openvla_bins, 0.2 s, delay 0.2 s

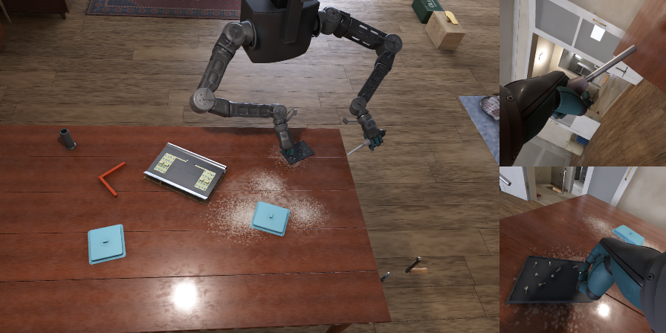R 197 -69 1806, 18 54 82, 19 80 -57, 0, tips 18 38 106, 19 55 108, 7 44 67, -10 42 59. L 598 -83 1740, 48 81 35, -3 -39 92, 0, tips 36 -63 103, 20 -35 71, 6 -34 71, -9 -30 65. Base. Camera 1419, 8 -59 -80

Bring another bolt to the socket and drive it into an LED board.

162 145 119 130 119 120 0 128 128 128 128 128 128 128 128 128 128 128 128 128 128 128 128 128 128 0 128 128 128 128 128 128 127 128 127 128 128 128 128 128 128
